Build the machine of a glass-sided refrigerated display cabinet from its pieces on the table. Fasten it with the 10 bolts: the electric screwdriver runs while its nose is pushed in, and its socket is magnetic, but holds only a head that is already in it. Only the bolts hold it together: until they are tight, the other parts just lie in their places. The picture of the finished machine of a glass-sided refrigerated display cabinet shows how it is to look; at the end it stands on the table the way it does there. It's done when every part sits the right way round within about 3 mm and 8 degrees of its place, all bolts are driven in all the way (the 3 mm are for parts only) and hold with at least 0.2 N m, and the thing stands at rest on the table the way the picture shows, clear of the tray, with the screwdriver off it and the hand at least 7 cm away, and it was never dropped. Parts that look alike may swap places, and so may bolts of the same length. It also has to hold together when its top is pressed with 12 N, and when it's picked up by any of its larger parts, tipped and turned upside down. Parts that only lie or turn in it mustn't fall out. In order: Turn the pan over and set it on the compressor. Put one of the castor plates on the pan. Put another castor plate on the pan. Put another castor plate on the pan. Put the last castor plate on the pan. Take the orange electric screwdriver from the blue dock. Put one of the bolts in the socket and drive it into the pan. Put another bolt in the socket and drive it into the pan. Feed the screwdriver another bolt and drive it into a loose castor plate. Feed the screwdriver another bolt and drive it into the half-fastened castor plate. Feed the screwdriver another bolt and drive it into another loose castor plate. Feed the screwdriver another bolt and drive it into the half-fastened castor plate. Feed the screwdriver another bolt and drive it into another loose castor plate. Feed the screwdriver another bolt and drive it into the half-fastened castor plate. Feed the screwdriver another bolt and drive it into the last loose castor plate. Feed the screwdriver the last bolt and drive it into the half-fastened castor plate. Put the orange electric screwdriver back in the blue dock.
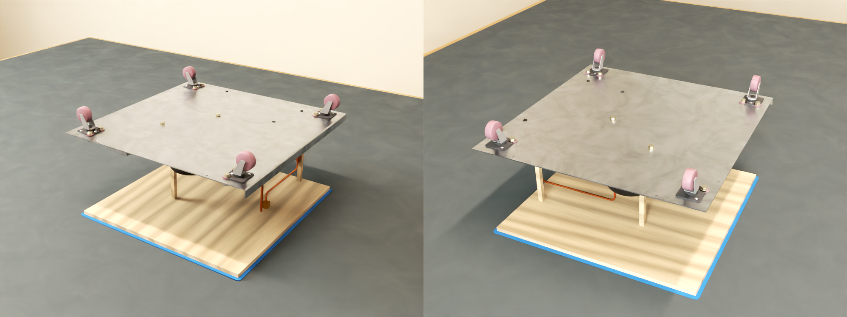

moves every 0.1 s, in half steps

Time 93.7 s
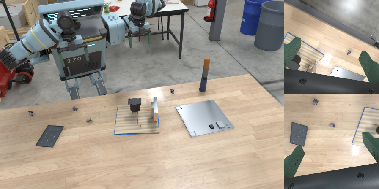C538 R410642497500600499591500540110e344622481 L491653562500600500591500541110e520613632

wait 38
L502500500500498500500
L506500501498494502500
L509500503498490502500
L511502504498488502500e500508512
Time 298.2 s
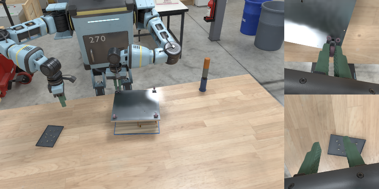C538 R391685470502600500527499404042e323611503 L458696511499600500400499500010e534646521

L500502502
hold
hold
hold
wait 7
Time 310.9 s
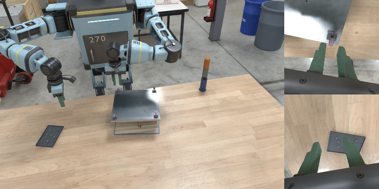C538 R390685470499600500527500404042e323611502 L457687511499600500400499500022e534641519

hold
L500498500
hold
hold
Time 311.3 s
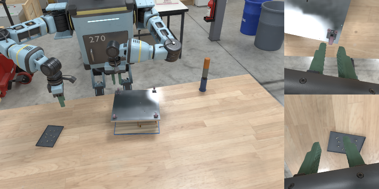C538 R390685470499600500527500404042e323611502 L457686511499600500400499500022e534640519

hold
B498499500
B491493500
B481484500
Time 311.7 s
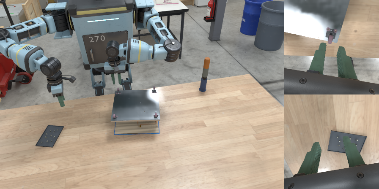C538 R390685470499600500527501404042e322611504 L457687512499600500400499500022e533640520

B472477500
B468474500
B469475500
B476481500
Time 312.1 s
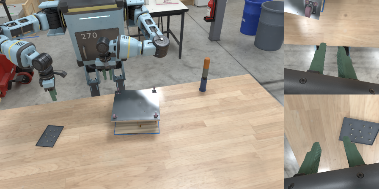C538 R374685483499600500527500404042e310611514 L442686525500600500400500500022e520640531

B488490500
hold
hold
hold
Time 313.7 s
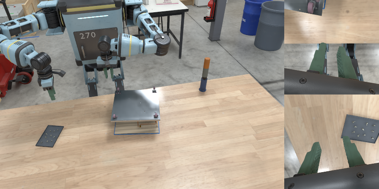C538 R373685484499600500527500404042e307611517 L446685526499600500400499506022e521639535

L581488513500526500534
L598486514500532500500
L604484513500534500500
L604484513500534500500
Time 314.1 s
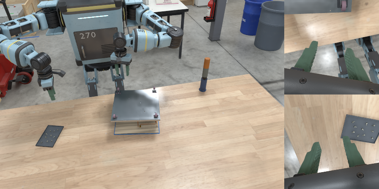C538 R373685484499600500527500404042e307611517 L467682529499600500404499529056e540635547

L604484513500534500500
L606482513500534498500
L606484515502534498500
L604484515502534500500
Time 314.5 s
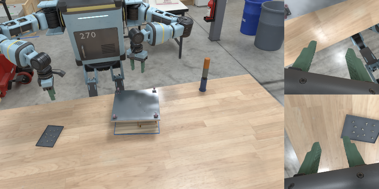C538 R373685484499600500527500404042e307611517 L490678532499600500415499552056e556628566

L606484517500534500500e550460605
L606482517500534500500
L606482517500534498500
L608482512500534498500
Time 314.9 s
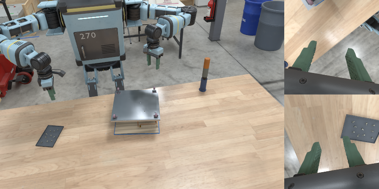C538 R373685484499600500527500404042e306611517 L513675535499600500431500572056e565620589

L608484512500534500500
L610482514500534500500
L608480514500534500500
L608480514500534498500
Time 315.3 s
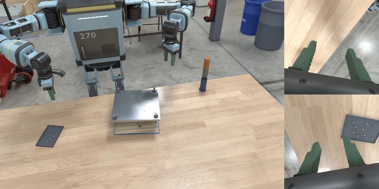C538 R373685484499600500527500404042e306611517 L536670538499600500451500587056e567615608

L606482515500534498500
L606482517500536498500
L609482518500536500500
L609484518502534500500
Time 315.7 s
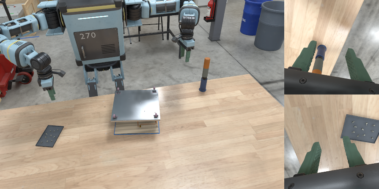C538 R373685484499600500527500404042e307611517 L560667542499600500475500597056e566611618

L608484516500534498500
L606484517500534498500
L600488518500534498500
L592496515500530500500
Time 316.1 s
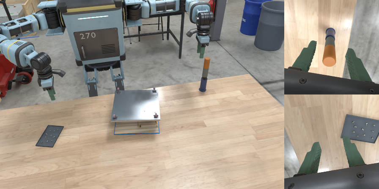C538 R373685484499600500527500404042e307611517 L582664546499600500499500600056e565610621

L575508510500524500500
L552520506502518498500
L529524503502510498500
L511522502500504498500
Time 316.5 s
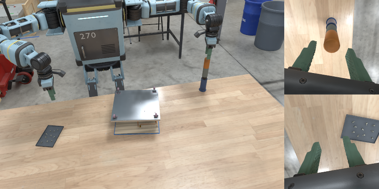C538 R373685484499600500527500404042e307611517 L592668547499600500510500599056e566611619

L502514502
hold
hold
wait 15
L500502500
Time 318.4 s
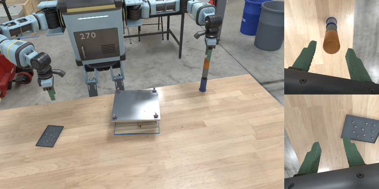C538 R373685484499600500527500404042e307611517 L592669547500600500510500599056e566611620

L500508500
L500516500
L498530500
L498544500
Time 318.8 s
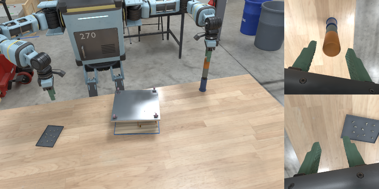C538 R373685484499600500527500404042e307611517 L592672547500600500510500599056e566611619

L500556500
L500560500
L500554500
L500542500
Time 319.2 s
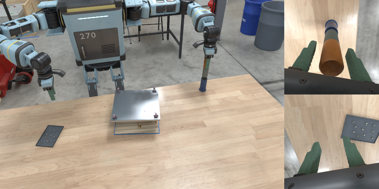C538 R373685484499600500527500404042e307611517 L592685547500600500510500599056e566612618

L498526500
L498514500
hold
hold
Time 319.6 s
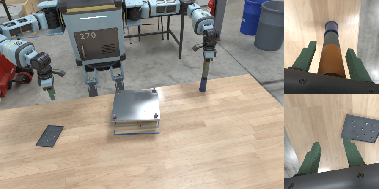C538 R373685484499600500527500404042e307611517 L592688547500600500510500599056e566613617

L500500500500500500460
L500500500500500500460
L500500500500500500460
L500500500500500500460
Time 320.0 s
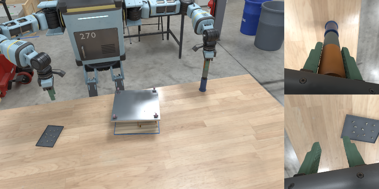C538 R373685484499600500527500404042e307611517 L592688547500600500510500599035e566613617

hold
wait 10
R497504496500506500500 L500498500
R496510488500514500500 L500494500
R492520475500528500500 L500482500
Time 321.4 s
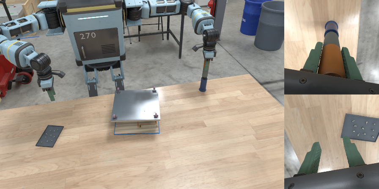C538 R373686483499600500522500403042e307611516 L592688547500600500510500599035e566613617

R487530462500544498468 L500464500
R484542452500558498500 L500448500
R482550440498568500500 L500434498
R481552436498572500500 L502426498
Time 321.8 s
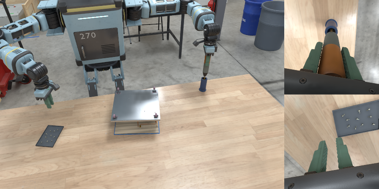C538 R370695472500600500481500402011e309616514 L592678547500600500510500599035e566611619

R479552437500574500500e527522481 L500422498
R478550441500570500500 L491426497
R481544446498562500500 L478432489
R485534460498548500500 L462444478
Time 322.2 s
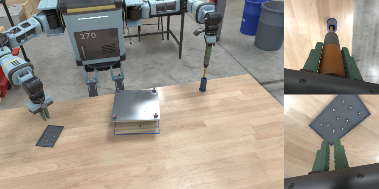C538 R365705460500600500435500424010e315621511 L590663546500600500510500599035e566610619

R489522473498532500500 L443458465
R496512487498516500500 L426470458
L413476454
R500500498500502500500 L409480450
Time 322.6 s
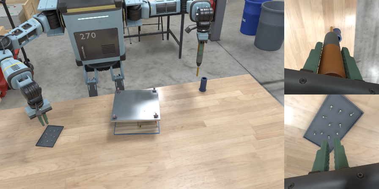C538 R364709456500600500424500435010e317623510 L577656539500600500510500599035e566612613

L406480449
R500500500 L406480449
L406480447e499510431
L408480444
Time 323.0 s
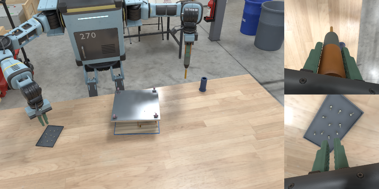C538 R364709456500600500424500435010e318623510 L554652526500600500510500599035e567615600

L408480444
L406484447
L406476447
L404476447e477490413
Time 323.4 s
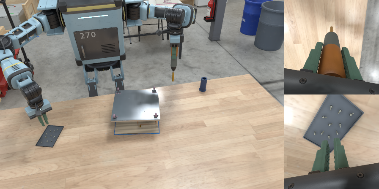C538 R364708456500600500424500435010e318623510 L534648515500600500510500599035e564618582

L402482447e474470417
L400484450e469460422
L402482449e463462423
L402486449e455464422
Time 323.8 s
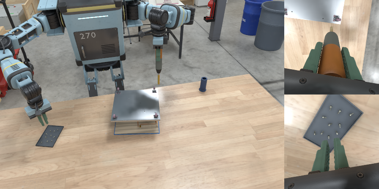C538 R364708456500600500424500435010e318623510 L513644504500600500510500599035e556610564

L402492449e449470423
L411486454
L422494460
L442494469
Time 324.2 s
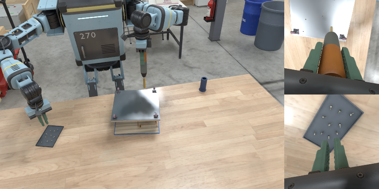C538 R364709456500600500424500435010e318623510 L494643494500600501510499599035e545606548

L462494480
L482496491
L493498497
hold
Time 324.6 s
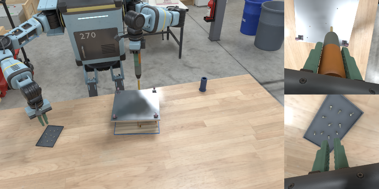C538 R364708456500600500424500435010e318623510 L488642491500600500510500599035e541605544

hold
hold
hold
hold
hold
hold
hold
L500496500
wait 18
R500500500500498500500
R500502500500490500500
R500506498500480500500
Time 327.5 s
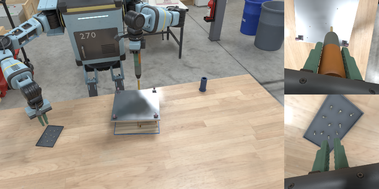C538 R364709456500600500426500433010e318623510 L488642491500600500510500599035e541605544

R499512496500460500500
R499518494500438500500
R499524494500420500500
R501526492500408500500
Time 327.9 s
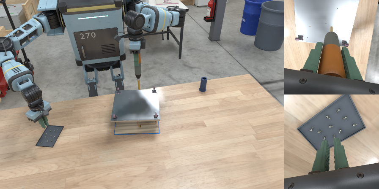C538 R364712455499600500460500408010e319625509 L488642491500600500510500599035e541605544

R500528490500402500500
R498530490500402498500e515512493
R499532492500410500500
R499532494500418500500
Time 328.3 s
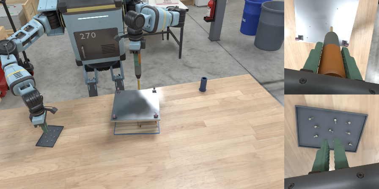C538 R364719453500600500529500404010e323629508 L488642491500600500510500599035e541606544

R499532496500436500500
R499532494500458500500
R499526496500478500500
R500518500
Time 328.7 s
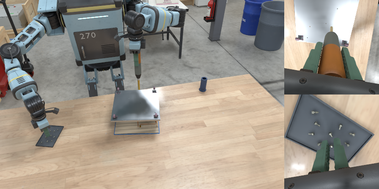C538 R364726452500600500560500420010e326633507 L488642491500600500510500599035e541606544

hold
hold
R500500500
hold
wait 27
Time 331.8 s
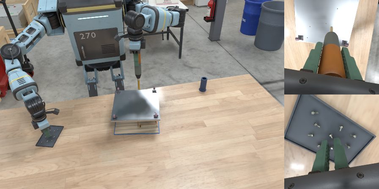C538 R364727452500600500560500420010e326634507 L488642491500600500510500599035e541606544

R500496500500504500500
R498488502500512500500
R499482506500528500500
R498480512500548500500
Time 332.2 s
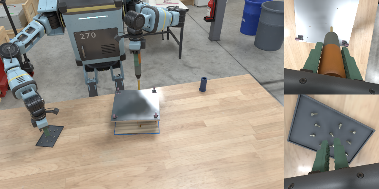C538 R364724453500600500547500412010e325632508 L488642491500600500510500599035e541606544

R497484519500564500500
R495490521500578500500
R496494523500588500500e481488507
R496496523500592500500
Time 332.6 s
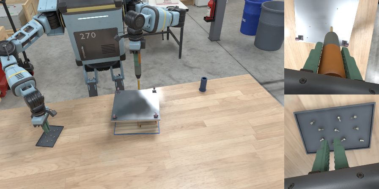C538 R363722457500600500489500401010e320630509 L488642491500600500510500599035e541606544

R496498523500592500500
R494500525500592500500
R496502523500586500500
R495508521500576500500
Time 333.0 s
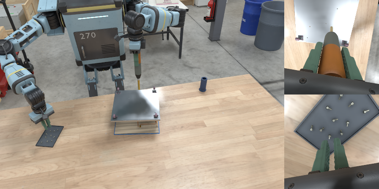C538 R362722462500600500436500423010e316629512 L488642491500600500510500599035e541606544

R497514517500560500500
R495518509500540500500
R499516504500522500500
R500516502
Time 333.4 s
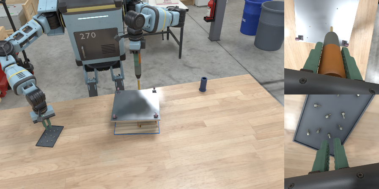C538 R361726464500600500415500448010e315631513 L488642491500600500510500599035e541606544

R500512502500502500500e505500495
hold
hold
hold
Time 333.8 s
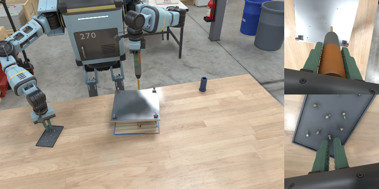C538 R361727464500600500414500448010e316631512 L488642491500600500511500599035e541606544

hold
R500500500
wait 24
R500502500
R502506502
R502510502
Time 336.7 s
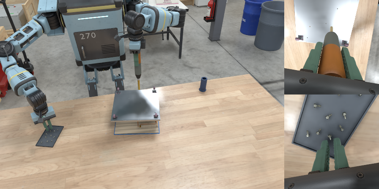C538 R362728464500600500414500448010e316631512 L488642491500600500510500599035e541606544

R500512502
R498510500
R500508500
R500506502
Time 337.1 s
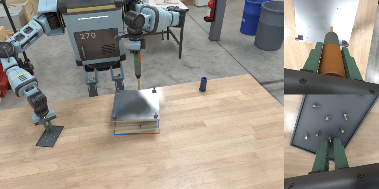C538 R361729464500600500414500448010e317633512 L488642491500600500510500599035e541606544

hold
hold
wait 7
R500502502500500500490
hold
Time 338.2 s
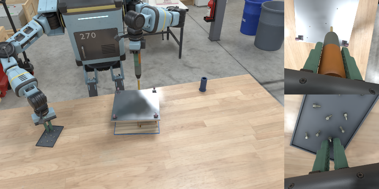C538 R362729465500600500414500448003e317633512 L488642491500600500510500599035e541606544

hold
hold
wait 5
R496500499
R496496499
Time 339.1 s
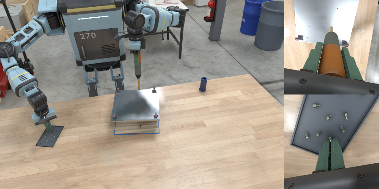C538 R361729465500600500414500448002e317633512 L488642491500600500510500599035e541606544

R498484498
R500474500
R502468500
R502468500
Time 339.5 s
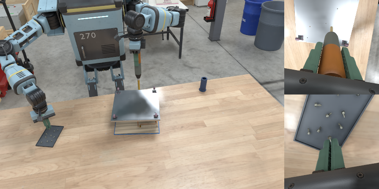C538 R361724464500600500414500448002e315630512 L488642491500600500510500599035e541606544

R502474500
R500484502502500500500
hold
hold
